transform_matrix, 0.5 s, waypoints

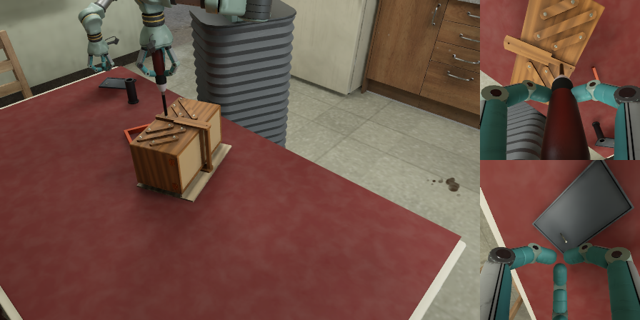R 593 -237 73, -3 -10 -99, 25 96 -10, 12, tips 0 -14 133, 12 7 133, -12 7 133. L 450 459 328, 0 3 -100, 99 17 0, 25, tips 0 22 132, 18 -9 131, -17 -8 131. Base. Camera 634 1547 835, -29 -74 -61, -93 37 -1
right matrix: -0.969 0.246 -0.026 0.593 0.247 0.964 -0.100 -0.237 0.000 -0.104 -0.995 0.073; gripper: 0.012; thumb: 0.000 -0.014 0.133; index: 0.012 0.007 0.133; middle: -0.012 0.007 0.133
left matrix: -0.168 0.986 -0.001 0.450 0.985 0.168 0.031 0.459 0.030 0.005 -1.000 0.328; gripper: 0.025; thumb: 0.000 0.022 0.132; index: 0.018 -0.009 0.131; middle: -0.017 -0.008 0.131
base: 0.000 0.000 0.000

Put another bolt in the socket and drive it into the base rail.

right matrix: -0.969 0.246 -0.025 0.593 0.247 0.964 -0.100 -0.236 0.000 -0.103 -0.995 0.074; thumb: 0.000 -0.013 0.133
left matrix: -0.167 0.986 0.001 0.448 0.985 0.167 0.030 0.460 0.029 0.006 -1.000 0.327; gripper: 0.011; thumb: 0.000 0.008 0.121; index: 0.000 0.005 0.115; middle: -0.003 0.000 0.121
